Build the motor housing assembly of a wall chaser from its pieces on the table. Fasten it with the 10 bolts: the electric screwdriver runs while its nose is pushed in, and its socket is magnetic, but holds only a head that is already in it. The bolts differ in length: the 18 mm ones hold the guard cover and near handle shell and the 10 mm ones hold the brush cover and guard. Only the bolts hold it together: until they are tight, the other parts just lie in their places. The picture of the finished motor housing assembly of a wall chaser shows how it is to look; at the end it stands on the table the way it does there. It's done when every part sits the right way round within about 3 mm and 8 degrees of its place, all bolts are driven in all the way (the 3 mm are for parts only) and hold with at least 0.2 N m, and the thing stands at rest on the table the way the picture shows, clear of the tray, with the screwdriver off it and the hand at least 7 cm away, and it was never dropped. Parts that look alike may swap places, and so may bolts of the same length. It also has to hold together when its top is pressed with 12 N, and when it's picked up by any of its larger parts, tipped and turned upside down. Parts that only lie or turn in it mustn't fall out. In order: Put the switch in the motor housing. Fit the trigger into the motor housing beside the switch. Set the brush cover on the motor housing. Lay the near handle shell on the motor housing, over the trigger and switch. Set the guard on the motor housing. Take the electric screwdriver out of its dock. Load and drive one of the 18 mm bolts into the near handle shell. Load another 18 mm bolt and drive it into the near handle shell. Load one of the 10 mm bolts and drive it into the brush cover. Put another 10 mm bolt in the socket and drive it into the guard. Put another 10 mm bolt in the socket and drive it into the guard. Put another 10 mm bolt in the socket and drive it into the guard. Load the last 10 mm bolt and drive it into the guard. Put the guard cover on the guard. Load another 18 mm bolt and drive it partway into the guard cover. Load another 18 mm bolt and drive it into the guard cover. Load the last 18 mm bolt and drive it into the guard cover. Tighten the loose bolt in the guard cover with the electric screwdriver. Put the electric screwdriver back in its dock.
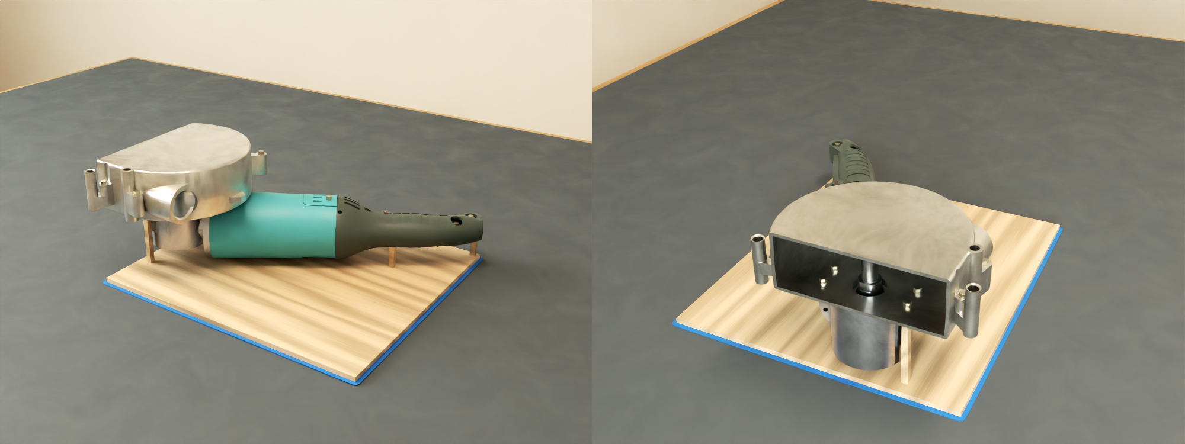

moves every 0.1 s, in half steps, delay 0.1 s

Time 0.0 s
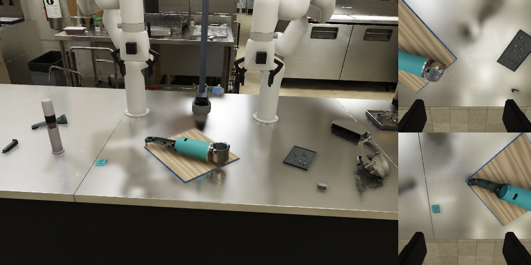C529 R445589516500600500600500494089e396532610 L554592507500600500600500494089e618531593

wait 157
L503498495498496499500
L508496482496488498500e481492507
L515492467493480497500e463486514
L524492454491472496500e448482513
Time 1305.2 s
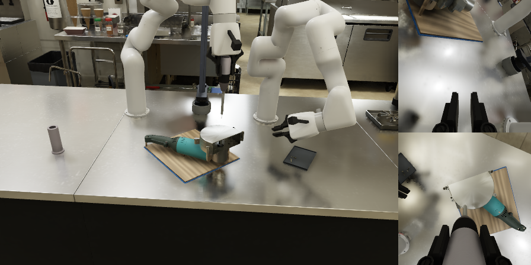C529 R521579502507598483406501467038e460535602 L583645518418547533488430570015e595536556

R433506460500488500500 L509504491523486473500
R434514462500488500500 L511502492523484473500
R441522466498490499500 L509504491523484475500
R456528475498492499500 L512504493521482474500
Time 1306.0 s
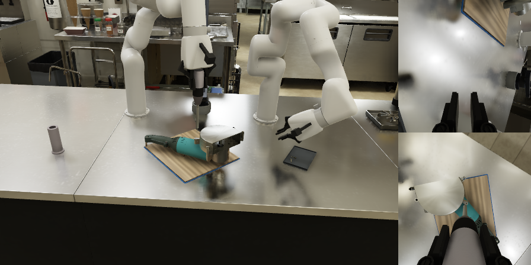C529 R501589491509598484410501456038e454532600 L587647514431564532447424537015e592533561

R500508500 L509504491518480475500
L511502490516478474500
L510504493516478474500
L509502491516478474500
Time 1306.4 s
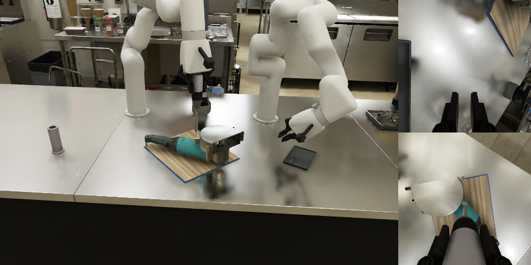C529 R501591491509598484411501455038e454532600 L589648512438572531429431518015e591532564

L509504491516478474500
L511504492515476476500
L509504491514474475500
R500498500 L511502490514474475500
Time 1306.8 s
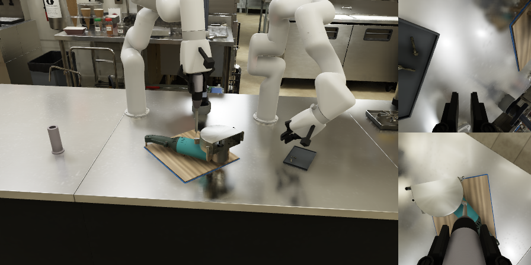C529 R501591491509598484411501455038e454532600 L591648510446579530417444497015e590531566

L509502491512476475500
L511504492511474476500
L511502492511474476500
L511502492511474476500
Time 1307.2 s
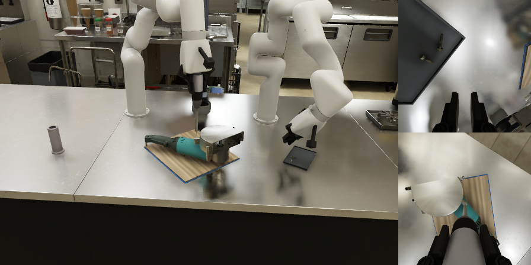C529 R501591491509598484411501455038e454532600 L593649508455585527411461476015e589530569

L509502491508474477500
L511504492508472477500
L511502490508472477500
L509504491508472477500
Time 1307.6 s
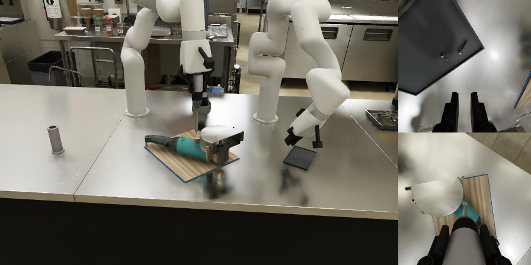C529 R501591491509598484411501455038e454532600 L596649506464590525413477456015e589529571

L511504492507470477500
L511504492506472478500
L509508491503476479500
L508516493503480484500
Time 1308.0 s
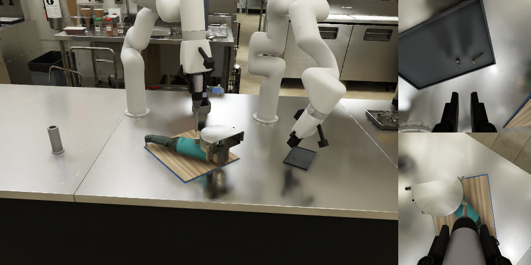C529 R501591491509598484411501455038e454532600 L598650504474594523422493438015e588529572

L504522497502486490500
L503524499501490494500e485506484
L500522500500496496500
L500518500
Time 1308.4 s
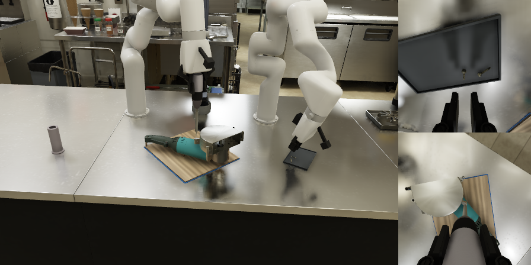C529 R501591491509598484411501455038e454532600 L599655504478595522428500431015e586530569

L501510498
hold
hold
hold
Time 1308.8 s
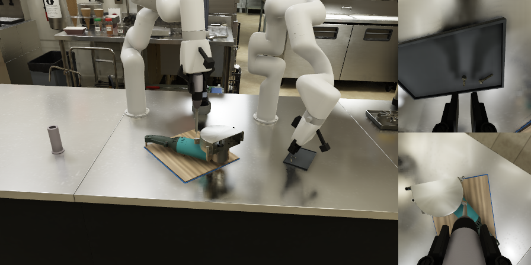C529 R501591491509598484411501455038e454532600 L599657503479595522428500431015e585531568

hold
hold
hold
hold
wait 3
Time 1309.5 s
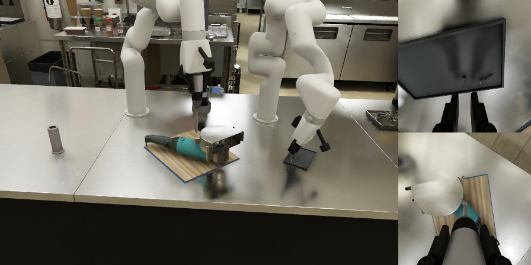C529 R501591491509598484411501455038e454532600 L599657503479595522428500431015e585531568

hold
hold
hold
hold
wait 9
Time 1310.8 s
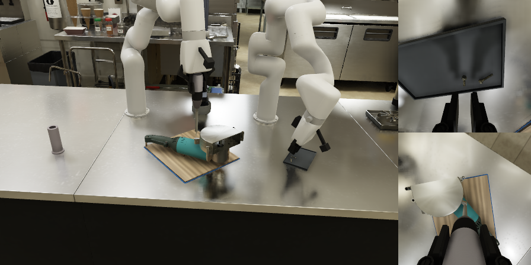C529 R501591491509598484411501455038e454532600 L599657503479595522428500431015e585531568

hold
hold
hold
hold
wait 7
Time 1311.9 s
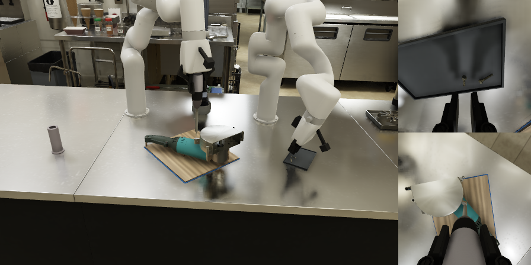C529 R501591491509598484411501455038e454532600 L599657503479595522428500431015e585531568

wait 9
R500498500
R500500500
R500502500
R499504502
R497506501
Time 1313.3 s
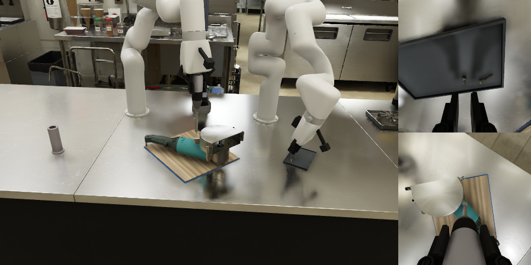C529 R501591491509598484411501455038e454532600 L599657503479595522428500431015e585531568

R497508501
R498506499
R500504500
R500504500
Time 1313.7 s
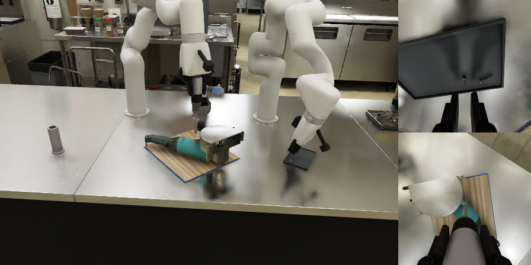C529 R501593491509598484411501455038e454532600 L599657503479595522428500431015e585531568

R500506500
R500506500
R500506500
R500506500
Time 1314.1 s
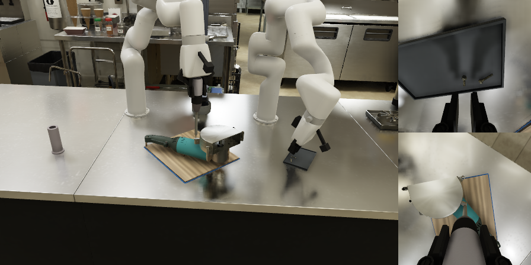C529 R501595491509598484411501455038e454532600 L599657503479595522428500431015e585531568

R500508500
R500510500
R500510500
R499508502
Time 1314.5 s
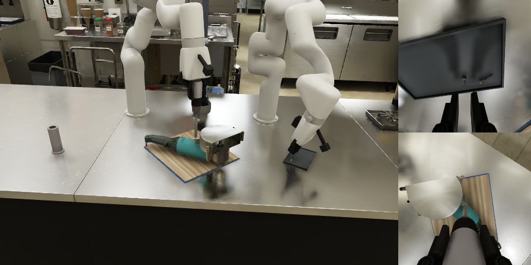C529 R501597491509598484411501455038e455532600 L599657503479595522428500431015e585531568

R499498502
hold
hold
hold
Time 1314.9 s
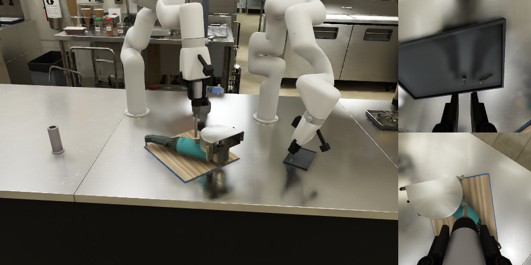C529 R501597491509598483411501455038e454532600 L599657503479595522428500431015e585531568

hold
hold
R500498500
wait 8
R500500500
R499502502
R499504502
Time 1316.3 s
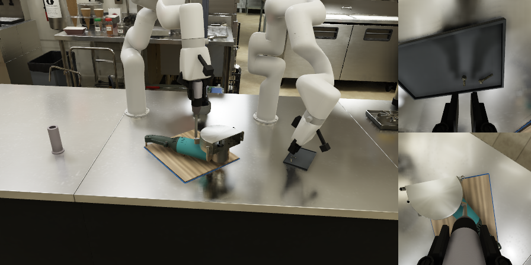C529 R501597491509598484411501455038e454532600 L599657503479595522428500431015e585531568

R499506502
R497508501
R497508501
R499508502
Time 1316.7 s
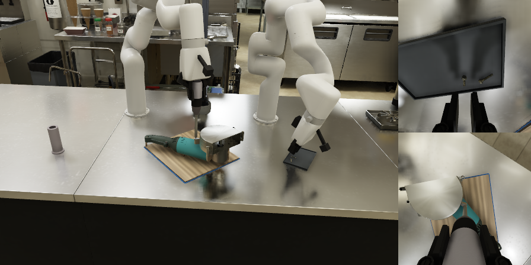C529 R501597491510598483411501455038e454532600 L599657503479595522428500431015e585531568

R499510502
hold
R499510502
hold
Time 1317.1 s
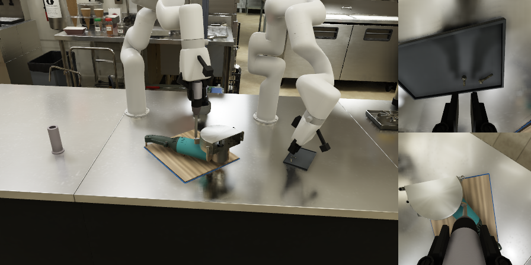C529 R501597491510598483411501455038e454532600 L599657503479595522428500431015e585531568

R497510501
hold
hold
R499510502
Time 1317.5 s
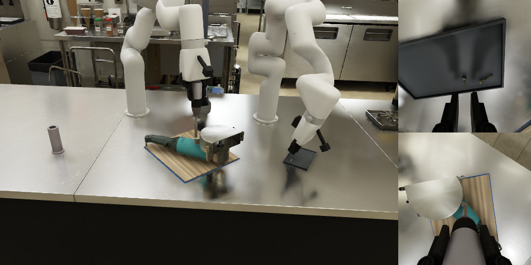C529 R501597491510598483411501455038e454532600 L599657503479595522428500431015e585531568

hold
hold
hold
hold
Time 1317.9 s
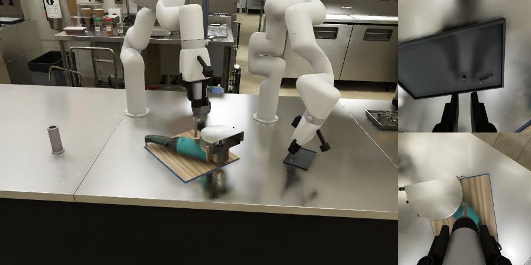C529 R501598491510598483411501455038e454532600 L599657503479595522428500431015e585531568

hold
hold
hold
hold
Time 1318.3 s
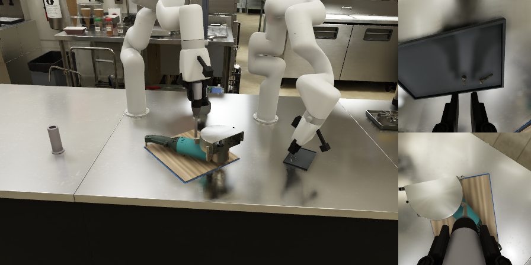C529 R501598491510598483411501455038e454532600 L599657503479595522428500431015e585531568

hold
hold
hold
hold
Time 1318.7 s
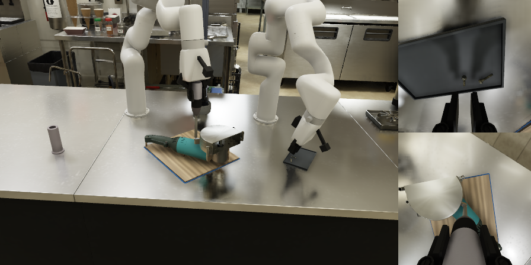C529 R501598491510598483411501455038e454532600 L599657503479595522428500431015e585531568

hold
hold
hold
hold
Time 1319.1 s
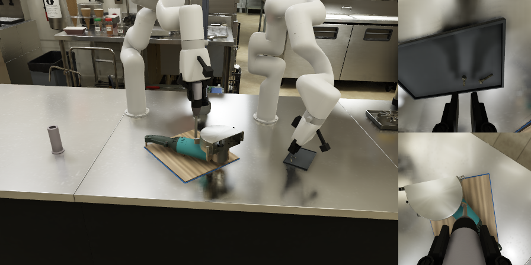C529 R501598491510598483411501455038e454532600 L599657503479595522428500431015e585531568

hold
hold
hold
hold
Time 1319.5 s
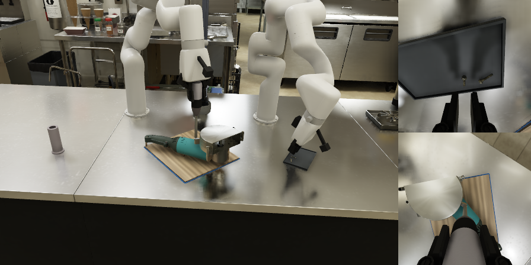C529 R501598491510598483411501455038e454532600 L599657503479595522428500431015e585531568

hold
R498504499
R500500500
R499496502
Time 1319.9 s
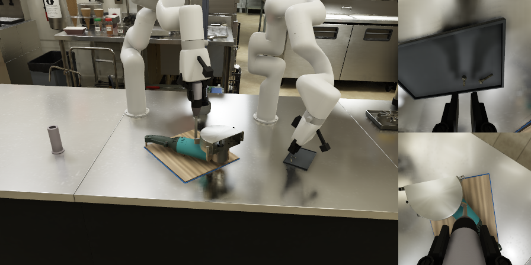C529 R501598491510598484411501455038e454532600 L599657503479595522428500431015e585531568

R499492502
R497484501
R498476499
R498468499
